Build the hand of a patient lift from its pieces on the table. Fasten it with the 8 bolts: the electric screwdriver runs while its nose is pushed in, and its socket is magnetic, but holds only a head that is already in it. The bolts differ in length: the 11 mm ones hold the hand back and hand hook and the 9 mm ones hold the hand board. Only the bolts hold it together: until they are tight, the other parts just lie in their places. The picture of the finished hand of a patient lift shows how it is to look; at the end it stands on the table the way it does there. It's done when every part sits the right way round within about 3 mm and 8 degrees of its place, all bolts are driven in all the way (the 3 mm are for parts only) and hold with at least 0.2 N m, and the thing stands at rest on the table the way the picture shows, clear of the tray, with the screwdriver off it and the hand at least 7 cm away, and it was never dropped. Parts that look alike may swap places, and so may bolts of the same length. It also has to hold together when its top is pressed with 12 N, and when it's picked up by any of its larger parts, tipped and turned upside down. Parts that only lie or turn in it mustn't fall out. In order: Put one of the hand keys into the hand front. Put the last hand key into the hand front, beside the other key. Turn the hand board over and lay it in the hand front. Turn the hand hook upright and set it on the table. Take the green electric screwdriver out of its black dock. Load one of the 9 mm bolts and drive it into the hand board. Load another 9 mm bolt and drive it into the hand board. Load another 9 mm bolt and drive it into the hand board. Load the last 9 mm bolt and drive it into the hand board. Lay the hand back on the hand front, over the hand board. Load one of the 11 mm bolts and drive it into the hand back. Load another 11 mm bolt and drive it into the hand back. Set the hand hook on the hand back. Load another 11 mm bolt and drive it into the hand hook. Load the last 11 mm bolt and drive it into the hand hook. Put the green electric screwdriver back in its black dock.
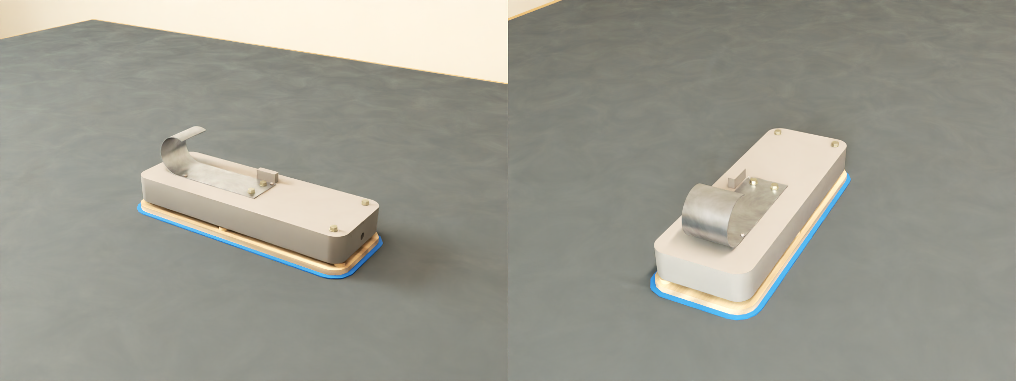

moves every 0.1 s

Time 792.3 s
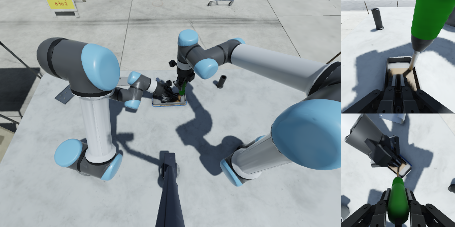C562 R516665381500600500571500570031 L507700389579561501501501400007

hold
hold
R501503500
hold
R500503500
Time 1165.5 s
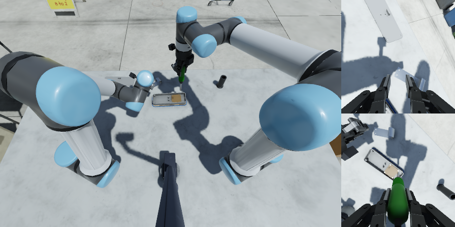C562 R514652395501600499575500566031 L457691406483584551542459581033

L469501515495468484500
L469500515495468485500
L469499517495468485500
L469500517495468486500
L469500518495468487500
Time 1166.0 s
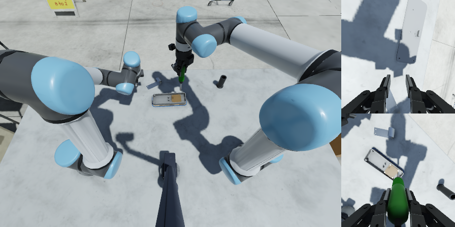C562 R514652395501600499575500566031 L440692415483593532476465590033

L469500517495467488500
L470500517495467489500
L470499517496467489500
L470499517496466490500
L471500517495466490500
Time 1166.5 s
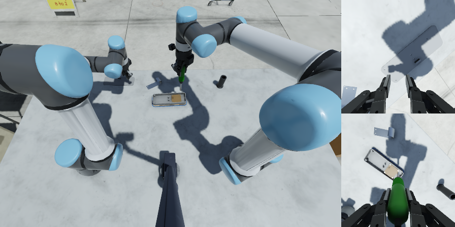C562 R514652395501600499575500566031 L424691424489598514421483558033

L472500517495466491500
L472500516495468492500
L474500515495471493500
L478500512496476494500
L483499509497481496500
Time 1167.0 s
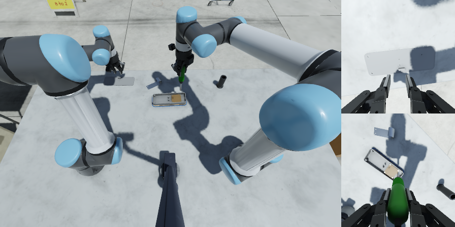C562 R514652395501600499575500566031 L410691432499600501400498510033

L489500505498488497500
L496500502499495499500
hold
hold
hold
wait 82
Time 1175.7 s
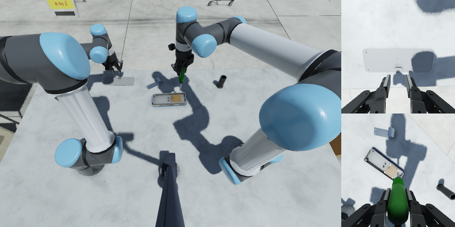C562 R514652395501600499575500566031 L408691433500600500400500502033

L500504500
L499512500
L499519500
L499521500
L500519500
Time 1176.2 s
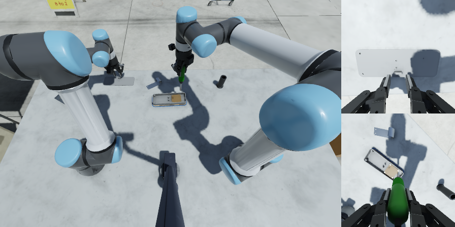C562 R514652395501600499575500566031 L408699433500600499400500502033

L500516500
L501512500
L501510500
L501507500
hold
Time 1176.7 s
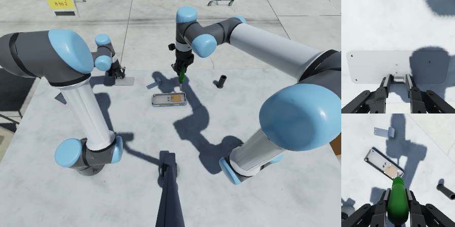C562 R514652395501600499575500566031 L408705433500600499400500502033

hold
L500500500501500500486
L500500500
hold
hold
